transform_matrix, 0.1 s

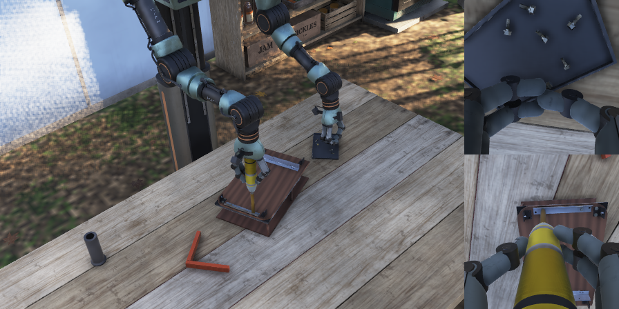R 569 -226 979, 1 0 -100, -93 -36 0, 24, tips 0 -20 145, 12 20 146, -12 21 146. L 458 258 781, 19 -2 -98, -10 99 -4, 0, tips 0 5 128, 12 -5 130, -12 -4 130. Base. Camera 1488 -938 2012, -63 45 -63, 63 77 -8
right matrix: 0.355 -0.935 0.006 0.569 -0.935 -0.355 -0.004 -0.226 0.005 -0.004 -1.000 0.979; gripper: 0.024; thumb: 0.000 -0.020 0.145; index: 0.012 0.020 0.146; middle: -0.012 0.021 0.146
left matrix: -0.977 -0.098 0.188 0.458 -0.103 0.994 -0.021 0.258 -0.185 -0.040 -0.982 0.781; gripper: 0.000; thumb: 0.000 0.005 0.128; index: 0.012 -0.005 0.130; middle: -0.012 -0.004 0.130
base: 0.000 0.000 0.000

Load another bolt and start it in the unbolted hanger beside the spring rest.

right matrix: 0.355 -0.935 -0.003 0.568 -0.935 -0.355 0.004 -0.226 -0.005 0.002 -1.000 0.979; gripper: 0.009; thumb: 0.000 0.005 0.133; index: 0.012 0.000 0.138; middle: -0.012 0.001 0.138
left matrix: -0.977 -0.098 0.188 0.460 -0.104 0.994 -0.021 0.259 -0.185 -0.040 -0.982 0.789; thumb: 0.000 0.004 0.128; index: 0.012 -0.004 0.129; middle: -0.012 -0.002 0.129
